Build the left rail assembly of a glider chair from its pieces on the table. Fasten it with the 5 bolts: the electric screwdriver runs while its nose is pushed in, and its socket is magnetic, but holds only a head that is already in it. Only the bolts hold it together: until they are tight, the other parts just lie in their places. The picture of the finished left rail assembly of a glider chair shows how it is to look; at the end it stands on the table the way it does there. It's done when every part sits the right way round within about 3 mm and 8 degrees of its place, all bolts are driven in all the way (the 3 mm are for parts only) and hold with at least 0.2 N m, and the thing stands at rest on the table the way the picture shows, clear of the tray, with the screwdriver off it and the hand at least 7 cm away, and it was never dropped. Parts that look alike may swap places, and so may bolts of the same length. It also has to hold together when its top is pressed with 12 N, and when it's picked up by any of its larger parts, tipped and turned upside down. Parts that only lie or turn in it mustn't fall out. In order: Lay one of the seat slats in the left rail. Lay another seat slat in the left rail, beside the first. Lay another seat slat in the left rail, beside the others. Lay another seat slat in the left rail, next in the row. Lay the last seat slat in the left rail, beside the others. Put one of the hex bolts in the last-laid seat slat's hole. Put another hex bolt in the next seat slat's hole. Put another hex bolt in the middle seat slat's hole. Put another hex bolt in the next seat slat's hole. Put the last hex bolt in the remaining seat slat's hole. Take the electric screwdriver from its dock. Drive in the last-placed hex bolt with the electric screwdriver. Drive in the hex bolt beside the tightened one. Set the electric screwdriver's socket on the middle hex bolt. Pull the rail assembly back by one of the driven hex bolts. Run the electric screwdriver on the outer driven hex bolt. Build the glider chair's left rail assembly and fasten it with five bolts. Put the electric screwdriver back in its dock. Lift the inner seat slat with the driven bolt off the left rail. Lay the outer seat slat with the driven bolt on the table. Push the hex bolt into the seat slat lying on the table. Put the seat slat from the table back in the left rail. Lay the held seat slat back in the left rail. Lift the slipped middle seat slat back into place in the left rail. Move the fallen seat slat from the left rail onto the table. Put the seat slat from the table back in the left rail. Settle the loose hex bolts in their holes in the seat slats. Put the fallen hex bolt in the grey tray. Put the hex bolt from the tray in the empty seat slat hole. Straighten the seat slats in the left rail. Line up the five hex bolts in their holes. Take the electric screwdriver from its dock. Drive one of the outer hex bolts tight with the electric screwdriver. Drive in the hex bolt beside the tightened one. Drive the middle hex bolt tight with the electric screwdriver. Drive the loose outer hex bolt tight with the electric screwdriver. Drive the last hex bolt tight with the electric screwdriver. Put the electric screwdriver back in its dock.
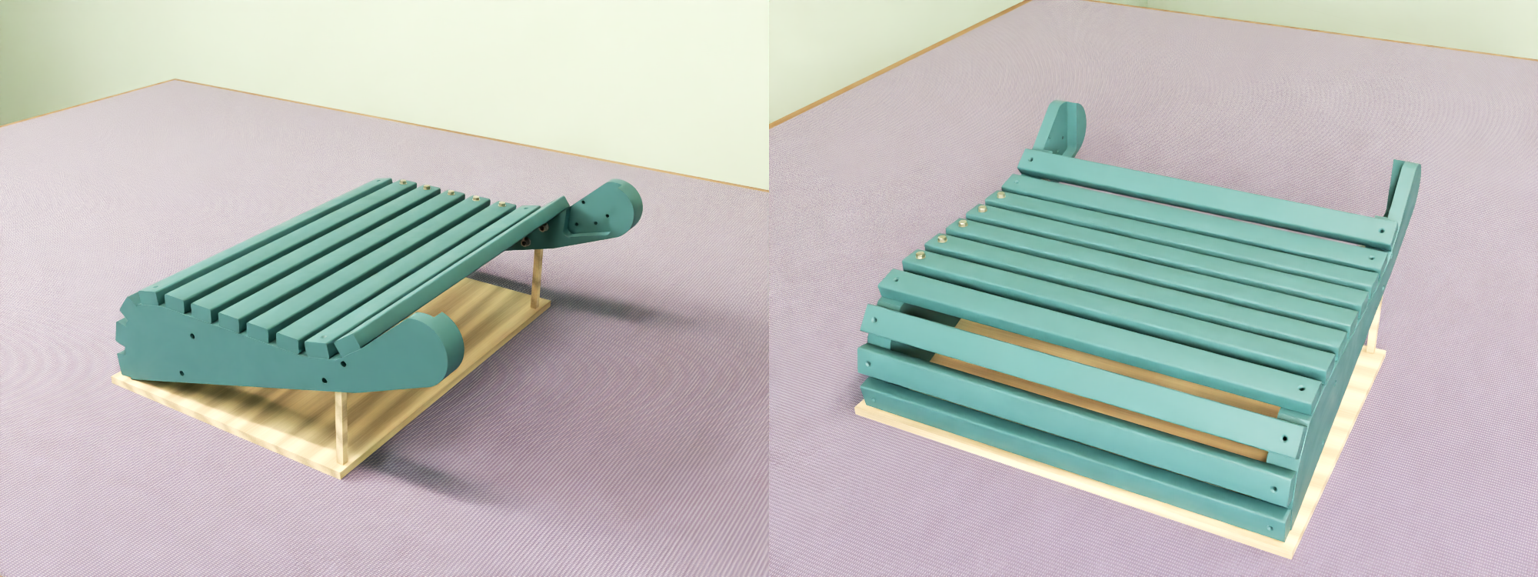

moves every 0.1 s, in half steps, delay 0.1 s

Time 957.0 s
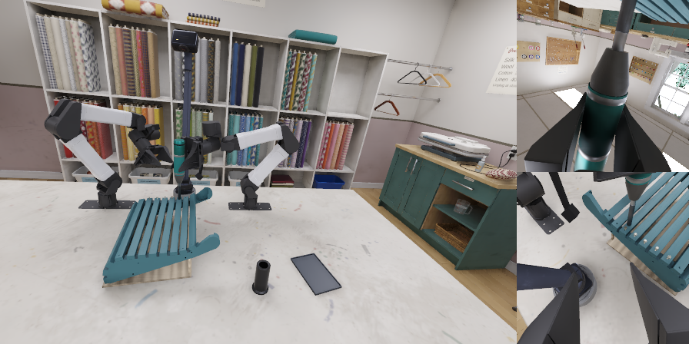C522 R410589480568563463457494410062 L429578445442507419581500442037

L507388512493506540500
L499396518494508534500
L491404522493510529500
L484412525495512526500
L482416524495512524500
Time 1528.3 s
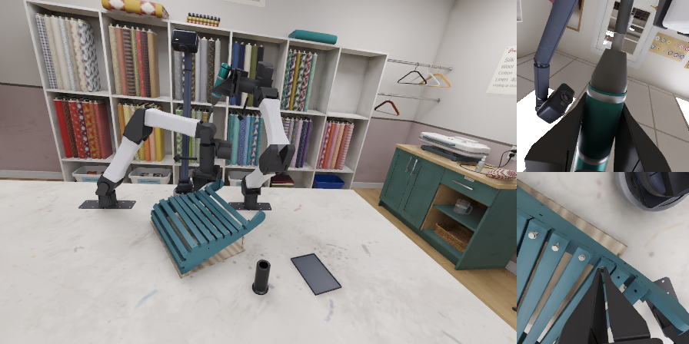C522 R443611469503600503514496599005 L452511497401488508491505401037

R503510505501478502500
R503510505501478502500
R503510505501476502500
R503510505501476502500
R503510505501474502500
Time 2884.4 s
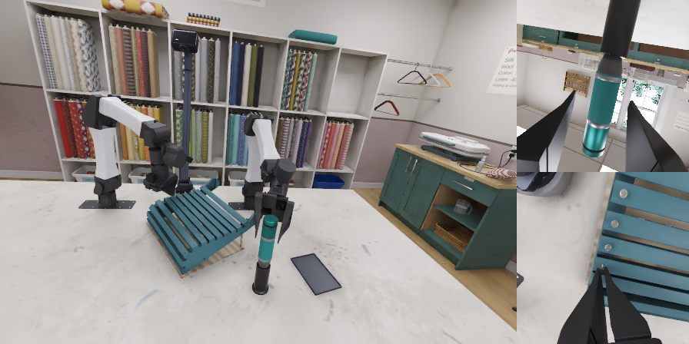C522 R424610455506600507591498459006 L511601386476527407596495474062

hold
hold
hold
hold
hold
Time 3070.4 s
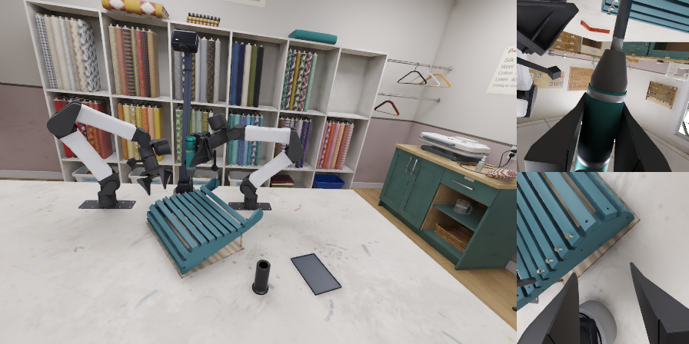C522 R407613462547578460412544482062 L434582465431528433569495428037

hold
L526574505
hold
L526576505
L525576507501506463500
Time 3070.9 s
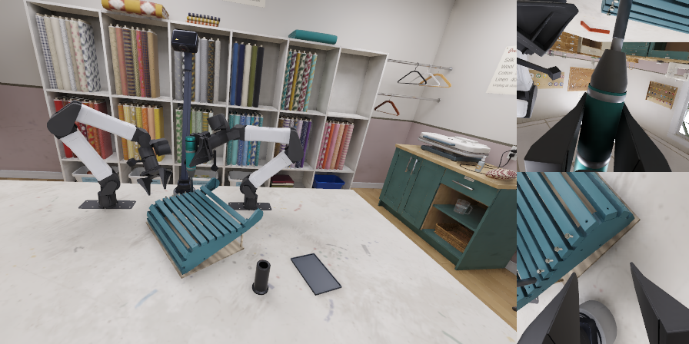C522 R407613462547578460412544482062 L434582465431528433569495428037

hold
hold
L524576505
L526576505499506462500
hold
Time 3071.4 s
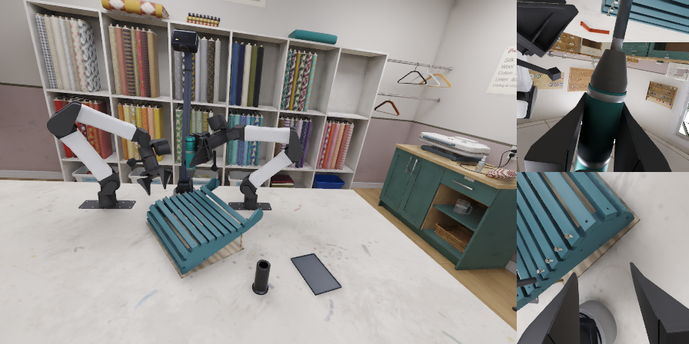C522 R407613462547578460412544482062 L433582465432528433569494428037

hold
L526574505
hold
L526574505501506463500
hold
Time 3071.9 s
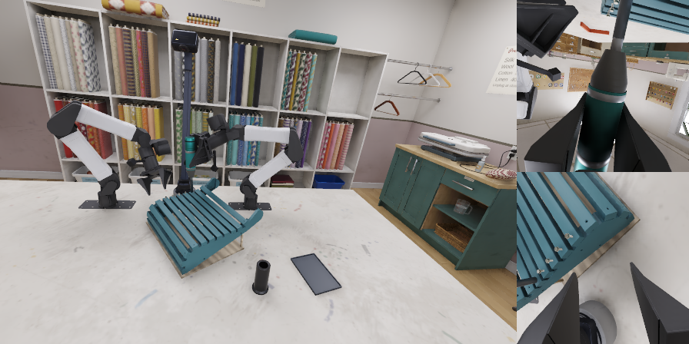C522 R407613462547578460412544482062 L433583465432528433569494427037

hold
hold
hold
hold
hold
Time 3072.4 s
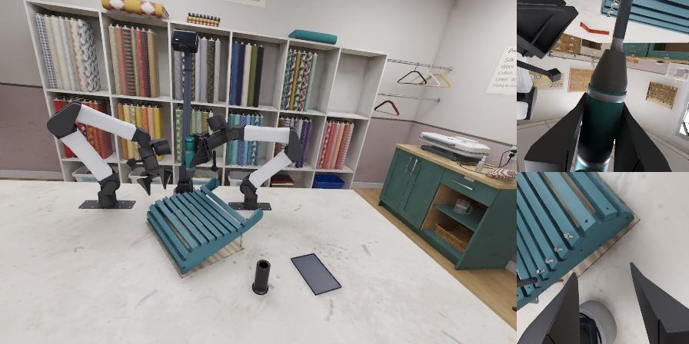C522 R407613461547578460412544482062 L433583465432529433569494428037

hold
hold
hold
hold
hold
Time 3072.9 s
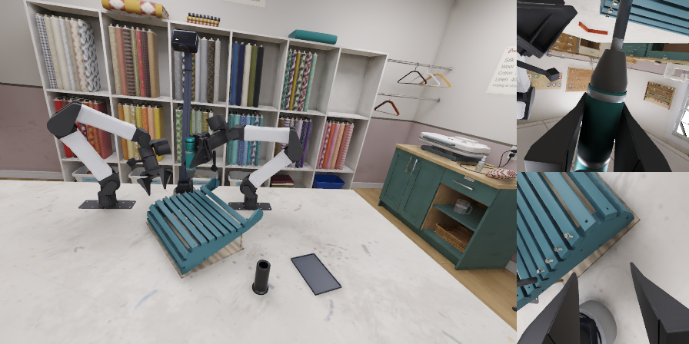C522 R407613461547578460412544482062 L433583465432529432570494428037

hold
hold
hold
hold
hold
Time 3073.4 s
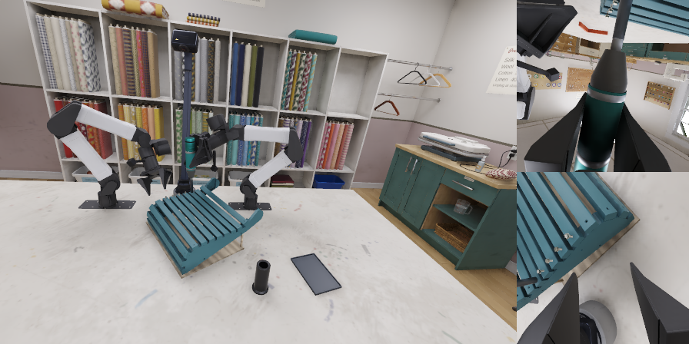C522 R407613461547578460412544482062 L433583465432529432570494428037

hold
hold
hold
hold
hold
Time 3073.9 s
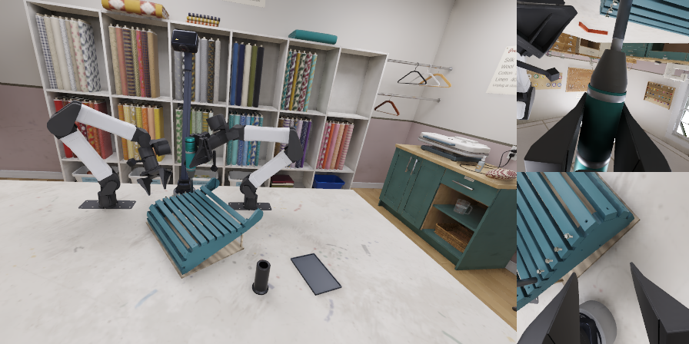C522 R407613461547578460412544482062 L433583465432529432570494428037

hold
hold
hold
hold
hold
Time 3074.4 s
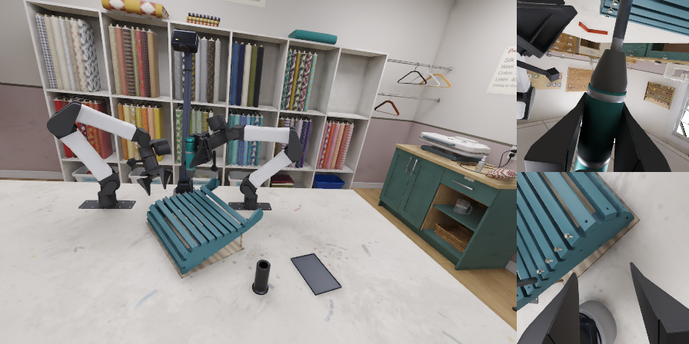C522 R407613461547578460412544482062 L433583465432529432569494428037

hold
hold
hold
hold
hold
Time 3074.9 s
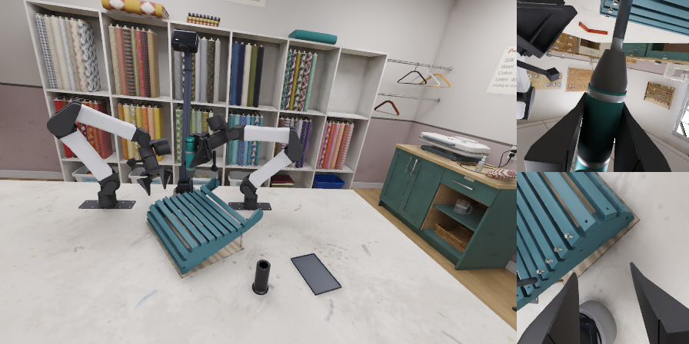C522 R407613461547578460412544482062 L433583465432529432569494428037

hold
hold
hold
hold
hold
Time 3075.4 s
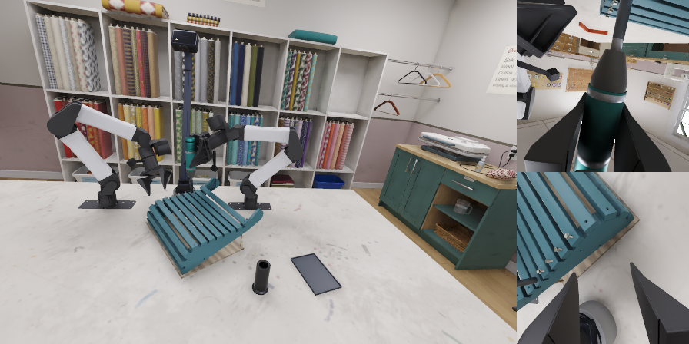C522 R407613461547578460412544482062 L433583465432529432569494428037

hold
hold
hold
hold
hold
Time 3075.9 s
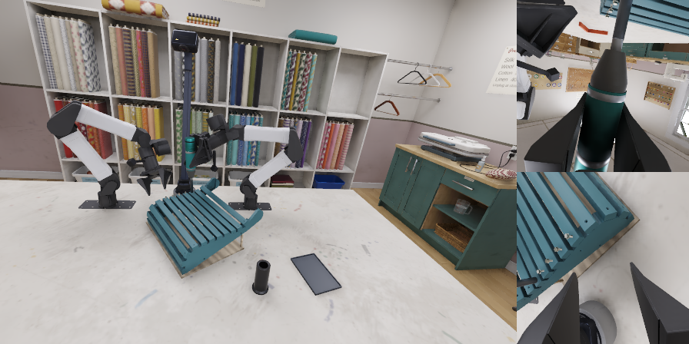C522 R407613461547578460412544482062 L433583465432529432569494428037

hold
hold
hold
hold
hold
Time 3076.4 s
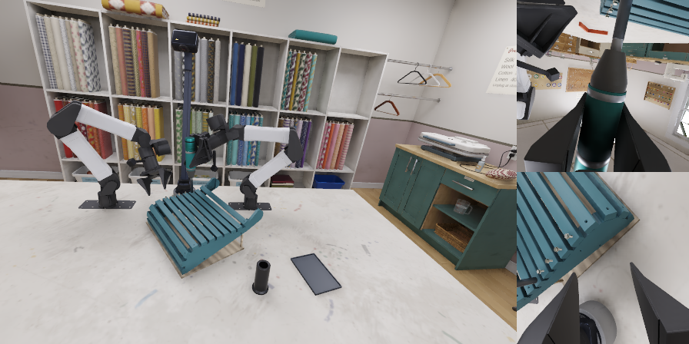C522 R407613461547578460412544482062 L433583465432529432569494428037

hold
hold
hold
hold
hold
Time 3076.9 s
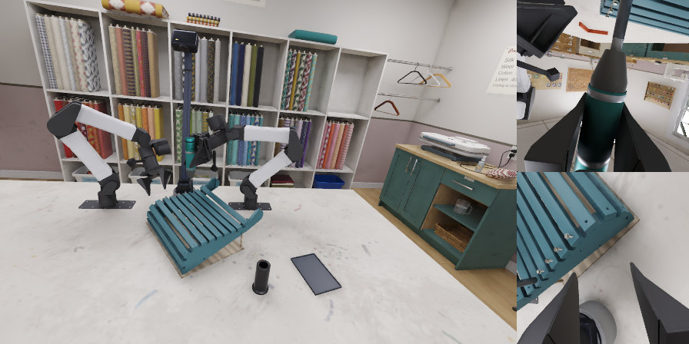C522 R407613461547578460412544482062 L433583465432529432569494428037

hold
hold
hold
hold
hold
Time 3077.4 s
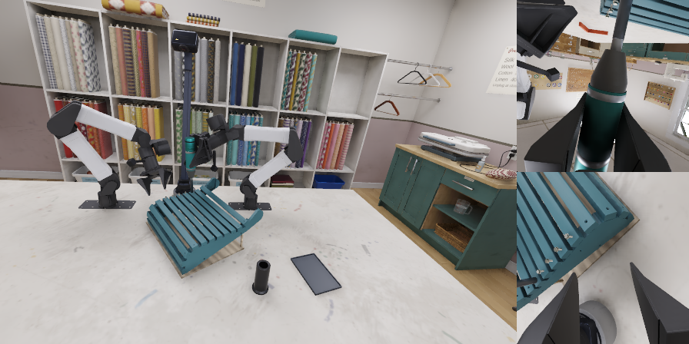C522 R407613461547578460412544482062 L433583465432529432569494428037

hold
hold
hold
hold
hold
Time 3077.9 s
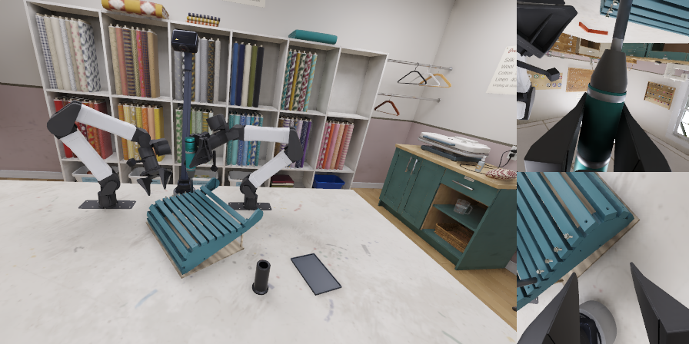C522 R407613461547578460412544482062 L433583465432529432569494428037

hold
L523562507499508466500
L520546504497506474500
L514524502498504485500
L507498498497502497500
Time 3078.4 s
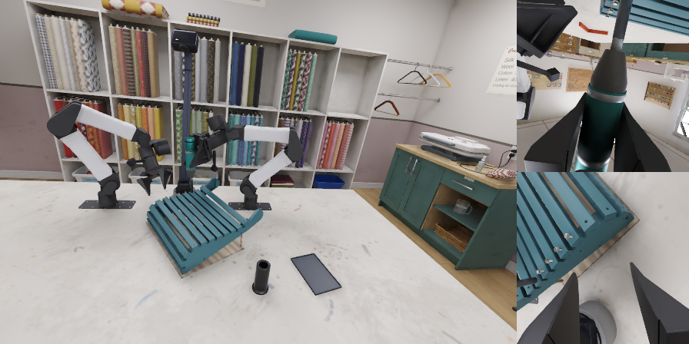C522 R407613461547578460412544482062 L434583465432529432569495428037

L501476496498498508500
L497450497497496518500
L493430496496496526500
L491416495499494533500
L492408493499492537500
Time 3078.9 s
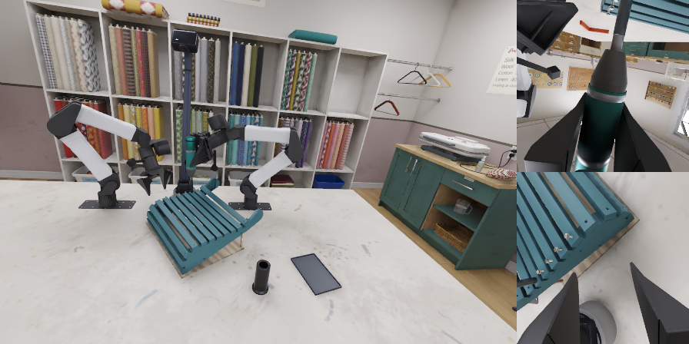C522 R407613461547578460412544482062 L434581465432527432570496429037

hold
L491414495498494535500
L491430495499494531500
L491438495500494527500
L491440495
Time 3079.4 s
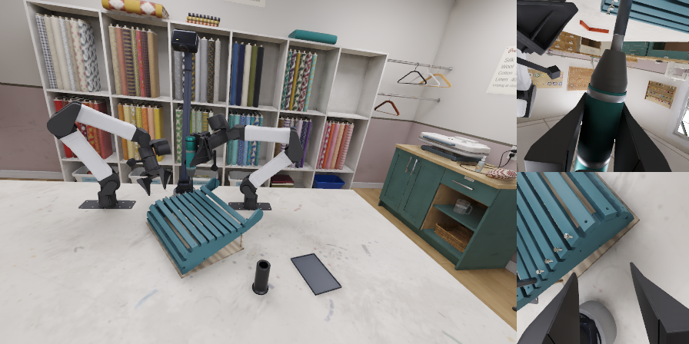C522 R407613461547578460412544482062 L434581465432527432570496429037

hold
hold
hold
hold
hold
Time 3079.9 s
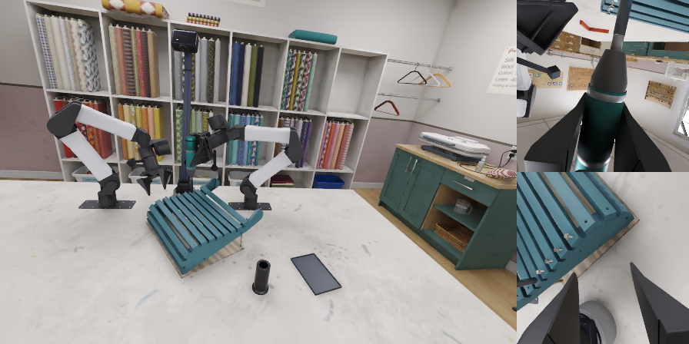C522 R407613461547578460412544482062 L434581465432527432570496429037

hold
hold
hold
hold
hold
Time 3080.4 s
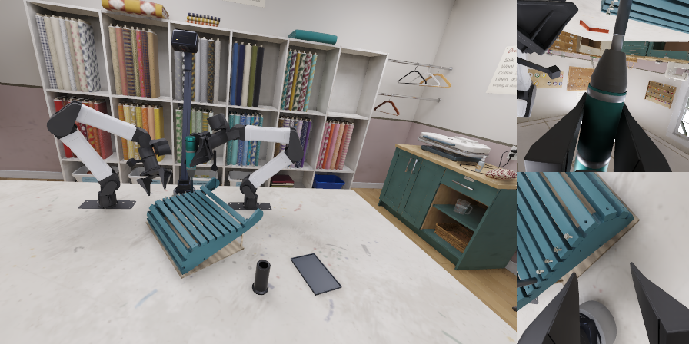C522 R407613461547578460412544482062 L434581465432527432570496429037

hold
hold
hold
hold
hold
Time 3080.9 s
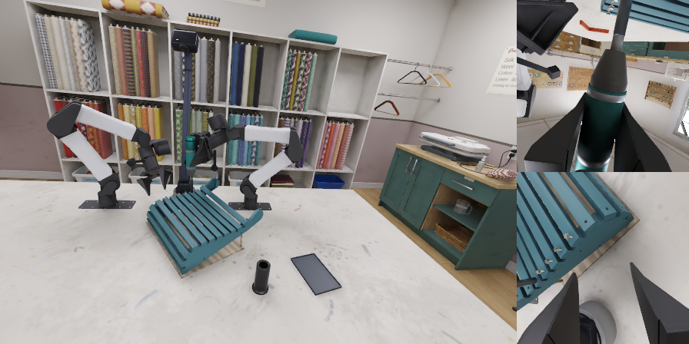C522 R407613461547578460412544482062 L434581465432527432570496429037

hold
hold
hold
hold
hold
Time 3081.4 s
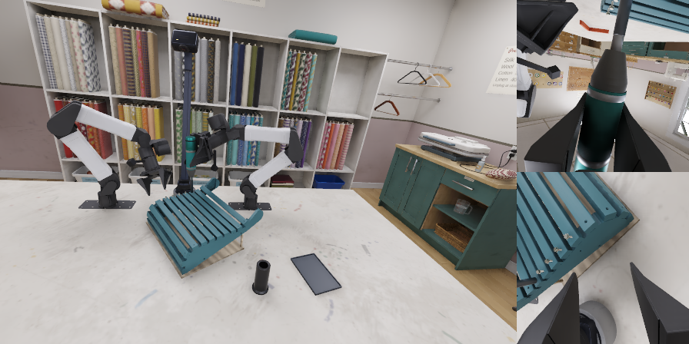C522 R407613461547578460412544482062 L434581465432527432570496429037

hold
hold
hold
hold
hold
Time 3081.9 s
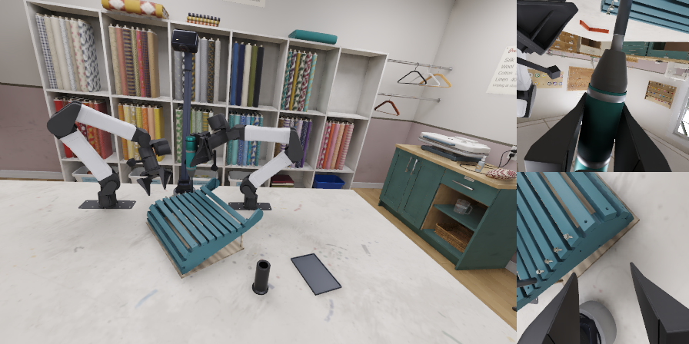C522 R407613461547578460412544482062 L434581465432527432570496429037

hold
hold
hold
hold
hold
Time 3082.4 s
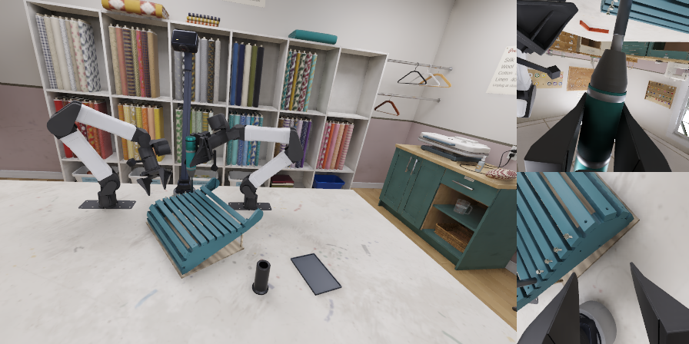C522 R407613461547579460412544482062 L434581465432527432570496429037

hold
hold
hold
hold
hold
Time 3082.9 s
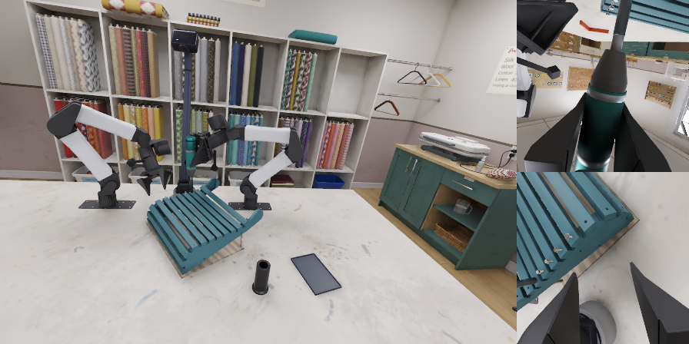C522 R407613461547579460412544482062 L434581465432527432570496429037

hold
hold
hold
hold
hold
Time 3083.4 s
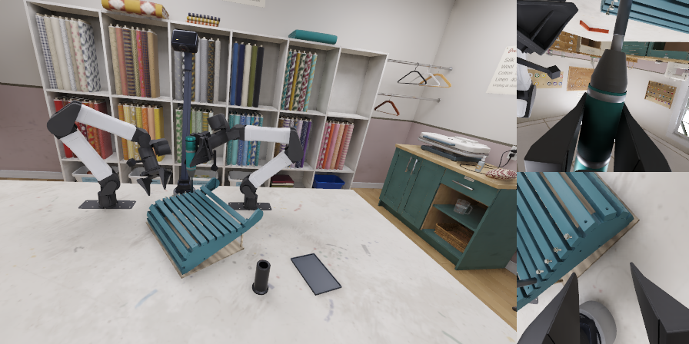C522 R407613461547579460412544482062 L434581465432527432570496429037

hold
hold
L489436495
L489428495500494529500
L490418493501494532500
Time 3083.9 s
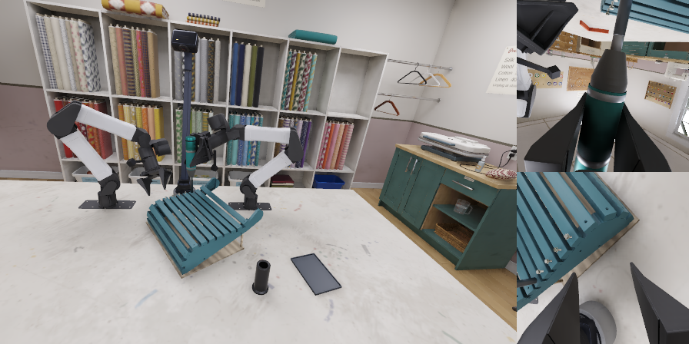C522 R407613461547579460412544482062 L434581465432527432570496429037

L488410492501492534500
L488402490502492536500
L486394490
L488388490
L488388492501494534500
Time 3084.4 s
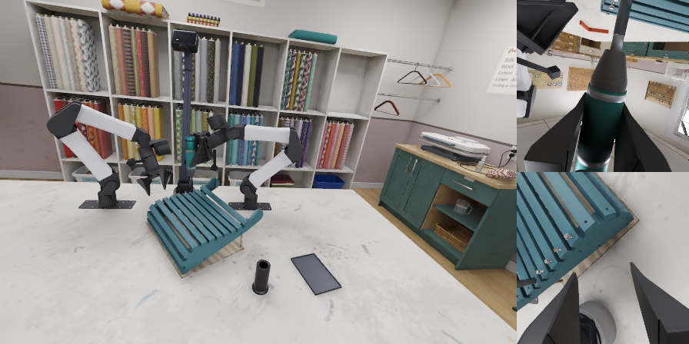C522 R407613461547579460412544482062 L434580464432527431570496429037

L488396492501496532500
L486408490500496529500
L486426483500496527500
L485444475500496529500
L484452468499498533500
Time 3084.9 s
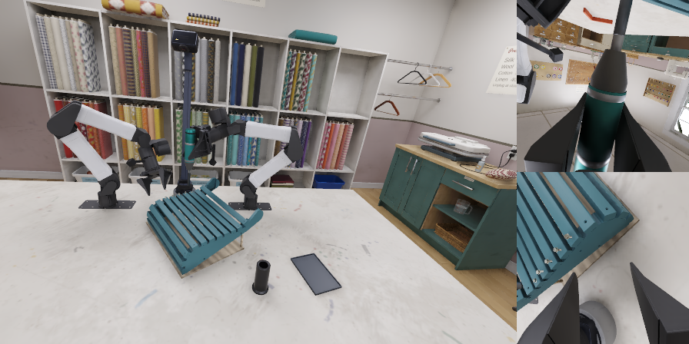C522 R407613461547579460412544482062 L433573463431523431571500430037

L482452470498498537500
L480452477497500539500
L481450486
hold
hold
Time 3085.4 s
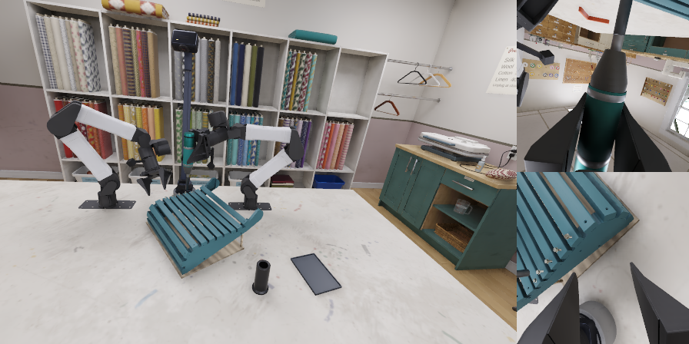C522 R407613461547579460412544482062 L433576459432522430572501430037

hold
hold
hold
hold
hold
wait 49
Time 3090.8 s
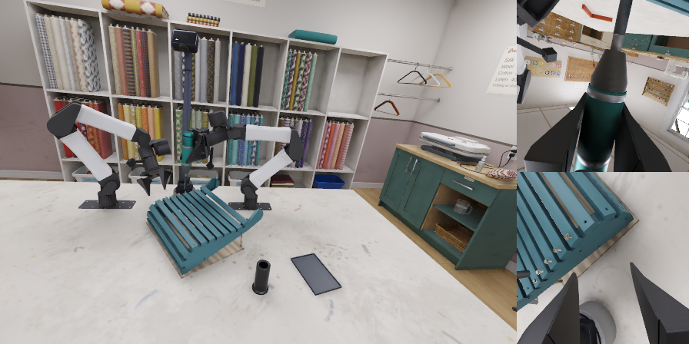C522 R407613461547579460412544482062 L432575459431521431571503430037

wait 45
R501496502498500499500
R504486501489496503500
R502478499477492508500
R501472496464488515500
R503464497454484522500
R504458495447482524500
R506456495442480527500
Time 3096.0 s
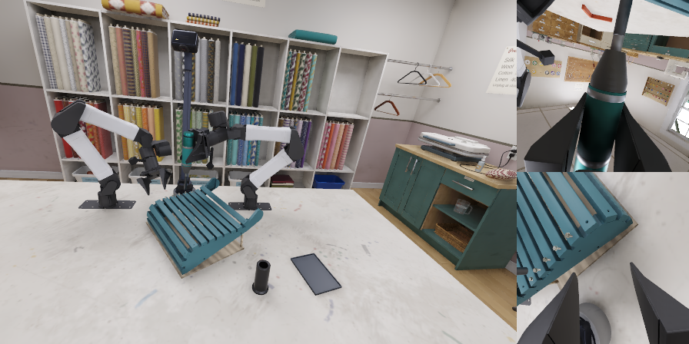C522 R407613462545577455411538476062 L432575459431521431571503430037

R507456496440478528500
R511456497438476528500
R516456501440476528500
R519456506440476528500
R522458511439474530500
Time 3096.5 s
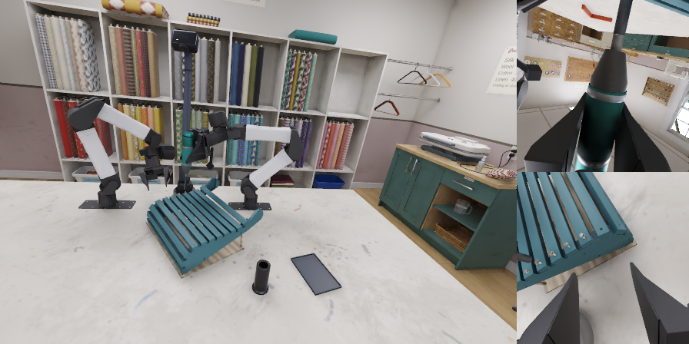C522 R407609462539569439410514459062 L432575459431521431571503430037

R525458516439474530500
R525460520441472531500
R527462522441474531500
R528464525443474531500
R526468524448476528500
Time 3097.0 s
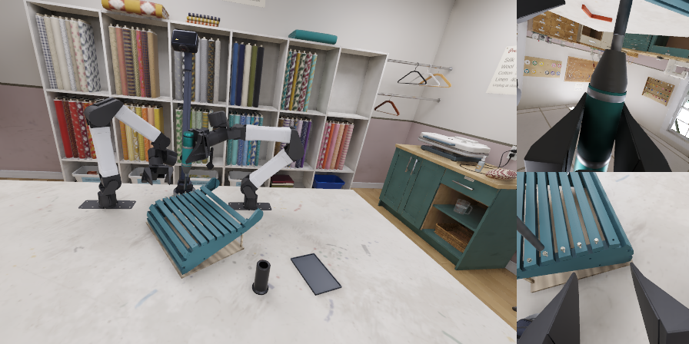C522 R410605464537556426416486448062 L432575459431521431571503430037

R523472521455478524500
hold
R513478512
hold
hold
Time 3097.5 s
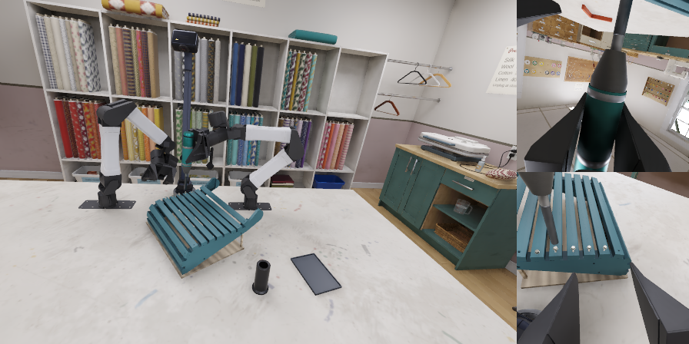C522 R412602467537544419423465446062 L432575459431521431571503430037

hold
hold
hold
hold
hold
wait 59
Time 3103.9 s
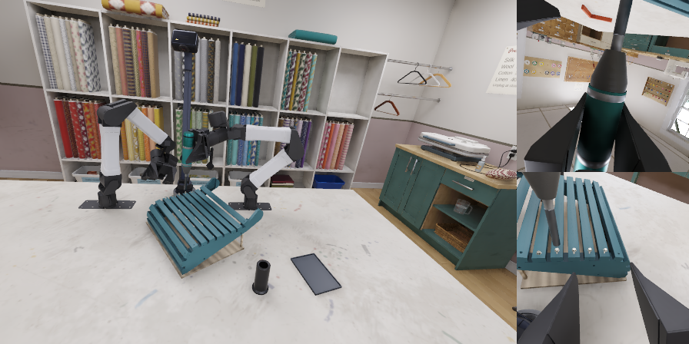C522 R413601467538543418424464446062 L432575459431521431571503430037

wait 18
L490436497498498529500
L487438500495498524500
L484440504494500521500
L485442502492498519500
L484444499
L484444497494496519500
L485442495
L485442494
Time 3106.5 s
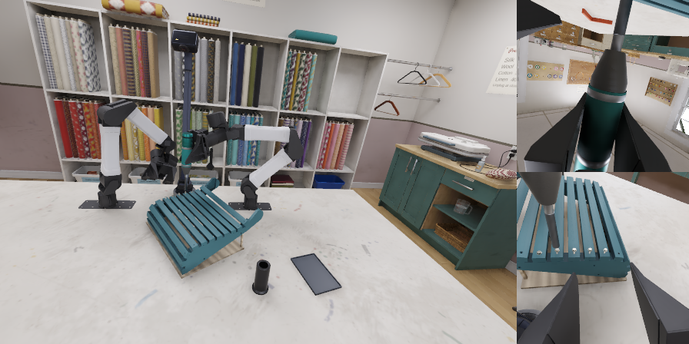C522 R413601467538543418424464446062 L431577460430522432570499428037

L485444494498494522500
L485448494496496520500
L485454494497496518500
L485460495499496516500
L485462495499498516500
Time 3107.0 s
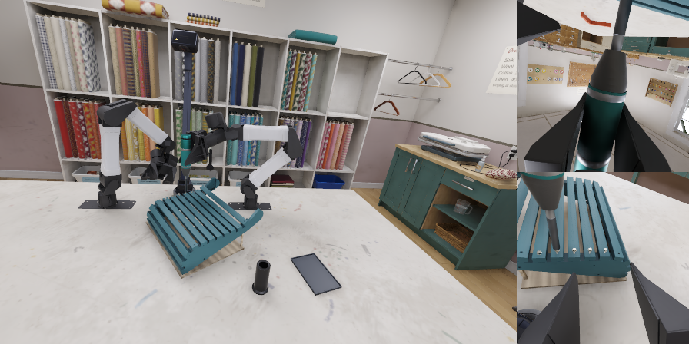C522 R413601467538543418424464446062 L430578460431523432570497428037

L487460496
hold
L488460499
L488460499499498516500
hold
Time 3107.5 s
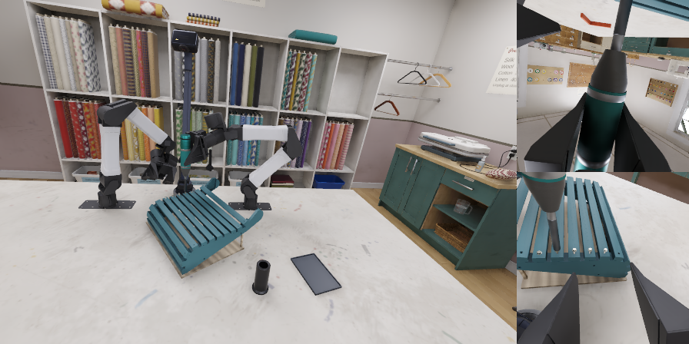C522 R413601467538543418424464446062 L430578460431524431570497429037

hold
hold
hold
hold
hold
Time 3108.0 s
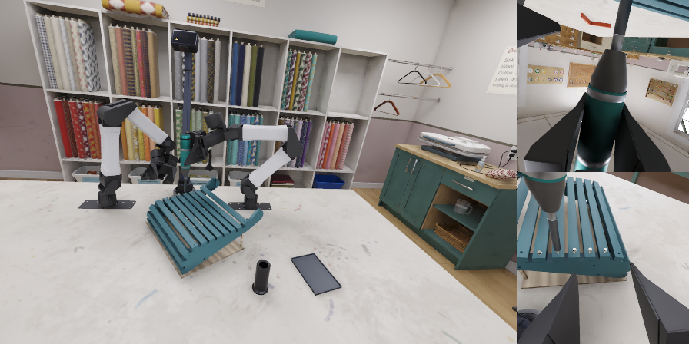C522 R413601467538543418424464446062 L430578460431524432570497428037

hold
hold
hold
hold
hold
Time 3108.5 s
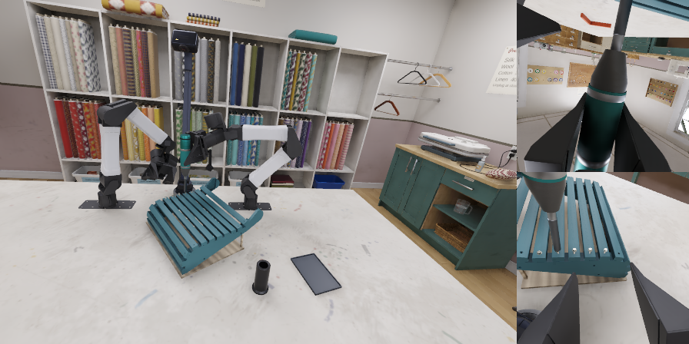C522 R413601467538543418424464446062 L430578460431524432570497428037

hold
hold
hold
hold
hold
